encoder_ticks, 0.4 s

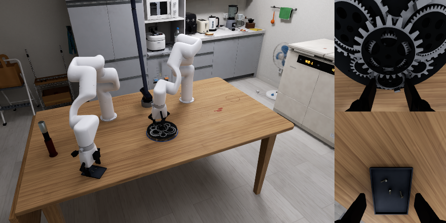R joints -12 33 -6 107 5 40 107, 595 -494 30, 1 0 -100, -79 62 0, 89. L joints 22 21 27 124 0 48 44, 339 -20 53, -23 2 -97, -7 -100 -1, 56. Camera 1560 -420 902, -80 30 -52, 37 93 -3
1914,2419,1982,3266,2106,2507,3270,89,2294,2282,2353,3453,2046,2598,2548,56

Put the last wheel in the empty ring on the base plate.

1914,2419,1982,3266,2106,2507,3270,89,2296,2288,2351,3454,2043,2591,2549,51
